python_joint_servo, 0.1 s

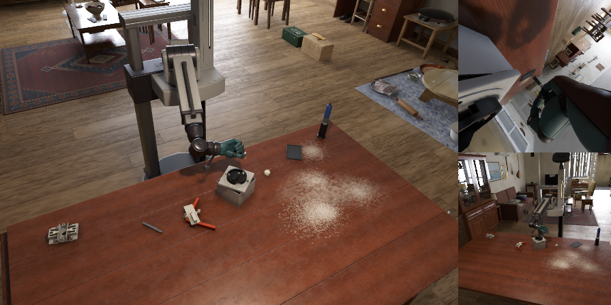R joints 15 67 27 75 -88 142, 575 87 912, 73 68 -6, -65 67 -36, 0, tips 18 41 103, 20 54 103, 6 32 75, -8 29 67, -17 31 60. Torso joints 678. Base. Camera 1515 -552 1919, -65 38 -66, 48 88 3
arm.servo_j([0.260, 1.165, 0.027, 1.304, -1.528, 2.474])
arm.gripper.move(0.000)
arm.move_thumb(0.018, 0.041, 0.103)
arm.move_index(0.020, 0.054, 0.103)
arm.move_middle(0.006, 0.032, 0.075)
arm.move_ring(-0.008, 0.029, 0.067)
arm.move_little(-0.017, 0.031, 0.060)
torso.move(0.678)
base.move(0.000, 0.000, 0.000)

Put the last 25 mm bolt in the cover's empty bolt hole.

arm.servo_j([0.290, 1.168, 0.031, 1.292, -1.554, 2.469])
arm.move_thumb(0.018, 0.043, 0.102)
arm.move_index(0.020, 0.052, 0.101)
arm.move_middle(0.006, 0.033, 0.075)
arm.move_ring(-0.008, 0.029, 0.066)
arm.move_little(-0.016, 0.031, 0.060)
